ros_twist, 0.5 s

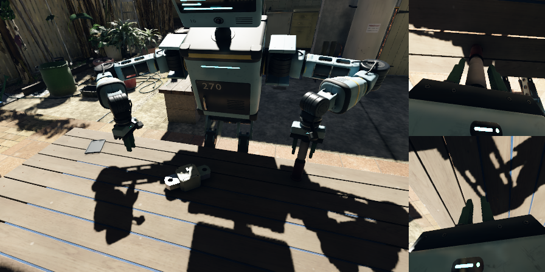R 451 -330 121, 0 0 -100, 100 1 0, 18. L 343 372 136, 0 0 -100, -17 -98 0, 52. Base. Camera 1108 221 690, -79 -26 -55, -28 96 -4

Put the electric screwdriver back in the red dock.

right_twist: {linear: {x: 0.000, y: 0.000, z: 0.000}, angular: {x: 0.00, y: 0.00, z: 0.00}}
right_gripper: {position: 0.018}
left_twist: {linear: {x: 0.002, y: 0.000, z: 0.108}, angular: {x: 0.00, y: 0.00, z: 0.00}}
left_gripper: {position: 0.052}
cmd_vel: {linear: {x: 0.000, y: 0.000}, angular: {z: 0.000}}
